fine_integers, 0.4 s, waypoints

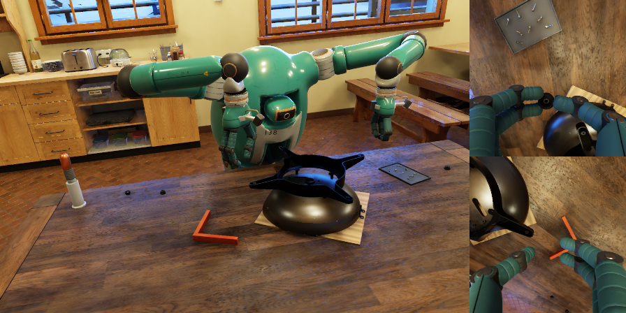R 442 -300 243, 0 0 -100, 42 -91 0, 33, tips 0 -26 145, 12 25 146, -12 25 146. L 415 225 167, 0 0 -100, 89 -46 0, 11, tips 0 15 129, 12 -13 130, -12 -13 130. Base. Camera 1197 -618 614, -85 34 -41, 40 91 -8
44213,-29976,24306,30654,6810,51,3344,0,-2579,14531,1151,2475,14645,-1151,2475,14632,41549,22529,16719,-26814,-16291,-7,1107,0,1497,12857,1152,-1304,12970,-1151,-1336,12997,0,0,0

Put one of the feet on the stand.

44191,-29979,24204,30652,6811,20,3364,0,-2551,14543,1151,2430,14640,-1151,2431,14626,43249,14754,18687,-28484,-13132,-20,0,0,1240,12733,1152,-1149,12909,-1151,-1055,12821,-8,21,-1
